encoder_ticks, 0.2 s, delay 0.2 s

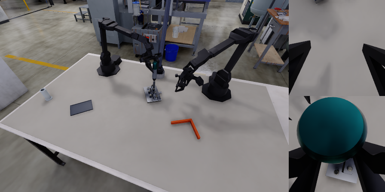R joints 80 10 91 -29 48 47, 221 24 203, 45 47 -76, 72 -69 0, 31. L joints 50 -10 125 14 51 -47, 238 192 113, 1 -32 -95, -100 0 -1, 66. Camera 967 231 738, -66 -25 -71, -34 94 -2
2960,2159,3082,1717,2594,2587,31,2622,1931,3474,2213,2630,1511,66

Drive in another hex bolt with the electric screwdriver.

2960,2151,3082,1717,2596,2584,26,2622,1931,3474,2213,2630,1511,66
